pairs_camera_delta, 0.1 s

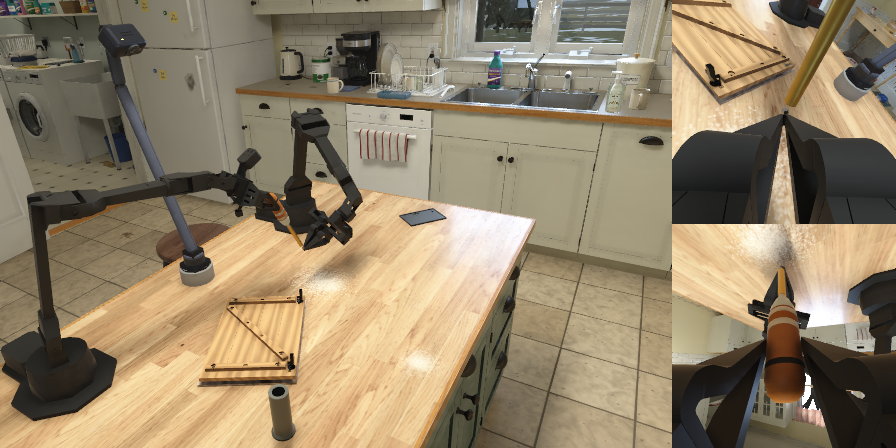R -168 -51 1294, 70 28 66, -61 -26 75, 31. L -85 68 1403, -70 71 -10, -64 -56 54, 2. Camera 784, -5 -90 -44

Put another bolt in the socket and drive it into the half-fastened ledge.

R: position x=+0 y=+0 z=+0 rotation rx=-0.1 ry=+0.0 rz=+0.0 grip=-4 | L: position x=-1 y=-2 z=-2 rotation rx=-0.1 ry=-0.1 rz=+0.0 grip=-2
